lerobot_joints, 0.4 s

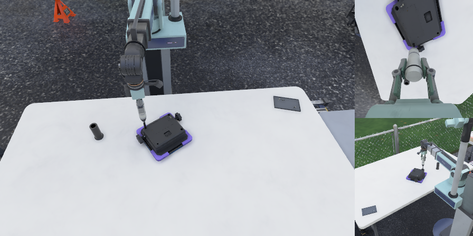R joints 4 95 65 65 0 -95 -102, 639 -39 242, 0 0 -100, 99 15 0, 33. Torso joints 685. Base. Camera 1258 71 949, -61 5 -79, 9 100 0
{"j1.pos": 3.8, "j2.pos": 95.3, "j3.pos": 65.5, "j4.pos": 65.4, "j5.pos": 0.2, "j6.pos": -94.9, "j7.pos": -102.5, "grip.pos": 35, "t1.pos": 685.0, "forward.pos": 0.0, "left.pos": 0.0, "turn_left.pos": 0.0}

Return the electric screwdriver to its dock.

{"j1.pos": 3.9, "j2.pos": 95.0, "j3.pos": 66.9, "j4.pos": 66.7, "j5.pos": 0.4, "j6.pos": -94.9, "j7.pos": -102.5, "grip.pos": 25, "t1.pos": 685.1, "forward.pos": 0.0, "left.pos": 0.0, "turn_left.pos": 0.0}
